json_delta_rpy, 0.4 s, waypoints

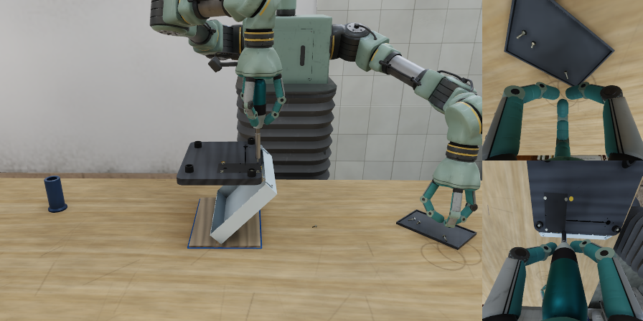R 570 -87 277, 0 0 -100, -90 44 0, 23, tips 0 -18 146, 19 11 147, -16 8 146. L 617 328 47, 15 -9 -98, -23 96 -13, 12, tips 0 14 133, 12 -7 133, -12 -7 132. Base. Camera 1416 -90 515, -93 -4 -37, -4 100 -1

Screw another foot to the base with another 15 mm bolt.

{"right": {"position": {"x": 0.0, "y": 0.3, "z": 1.6}, "grip": 0.05, "thumb": {"thumb_x": 0.0, "thumb_y": 25.1, "thumb_z": -15.4}, "index": {"index_x": -35.0, "index_y": -20.1, "index_z": -27.0}, "middle": {"middle_x": 31.9, "middle_y": -14.0, "middle_z": -23.0}}, "left": {"position": {"x": 3.8, "y": 7.4, "z": -27.3}, "rotation": {"roll": 2.0, "pitch": -1.3, "yaw": -1.5}, "grip": 0.09, "thumb": {"thumb_x": 0.0, "thumb_y": 0.1, "thumb_z": -0.1}, "index": {"index_x": 0.1, "index_y": -0.2, "index_z": 0.0}, "middle": {"middle_x": 0.6, "middle_y": -0.2, "middle_z": -0.1}}, "base": {"forward": 0.0, "left": -0.1, "turn_left": 0.0}}
